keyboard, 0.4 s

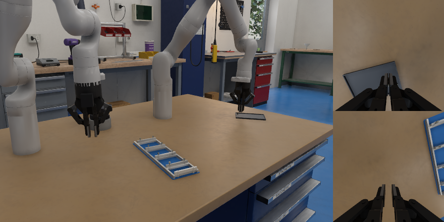R -225 276 803, 2 100 2, 99 -3 14, 14. L 387 352 1381, -1 100 -1, -88 0 47, 2. Camera 408, 0 26 96, 100 -1 0

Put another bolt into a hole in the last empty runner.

R> d35 r4 w15 i3 q13 l4 L> a19 r61 s32 k3 e17 j2 x1
